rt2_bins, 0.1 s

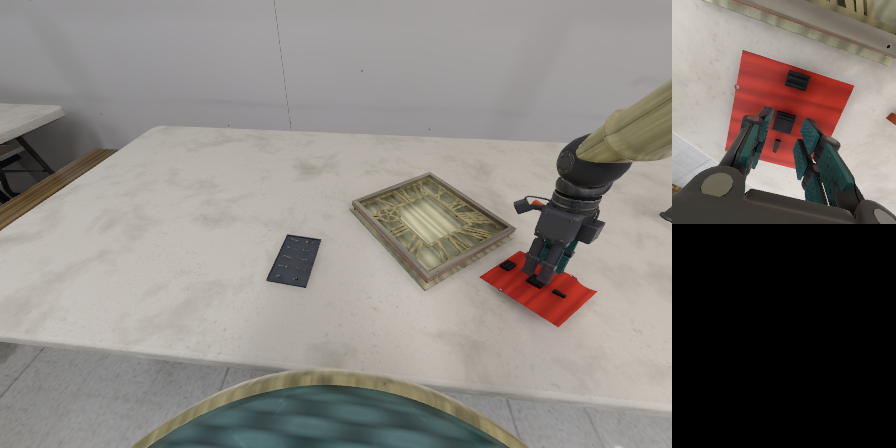R 493 -397 828, -19 -13 -97, 59 -81 -1, 38. Base. Head 6 44. Camera 131 8 1263, 71 8 -70, 11 -99 0

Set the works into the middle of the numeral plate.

0 127 127 122 128 128 128 168 128 128 128 128 128
